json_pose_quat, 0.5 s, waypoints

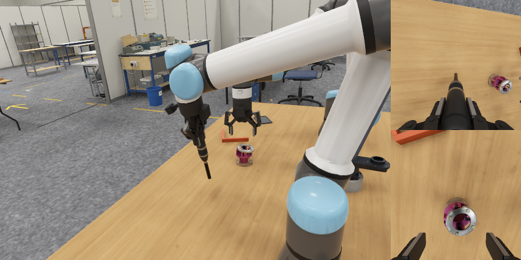R 389 -26 136, -3 7 -100, -99 -16 2, 85. L 439 247 231, 0 -26 -96, 0 -96 26, 31. Camera 34 938 586, 48 -79 -38, -87 -49 -8
{"right": {"position": [0.389, -0.026, 0.136], "rotation": [0.017, -0.760, 0.649, 0.035], "gripper": 0.085}, "left": {"position": [0.439, 0.247, 0.231], "rotation": [0.132, 0.991, -0.002, -0.001], "gripper": 0.031}}

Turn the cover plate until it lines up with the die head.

{"right": {"position": [0.370, -0.021, 0.112], "rotation": [0.055, -0.840, 0.538, -0.043]}, "left": {"position": [0.439, 0.247, 0.232], "gripper": 0.001}}
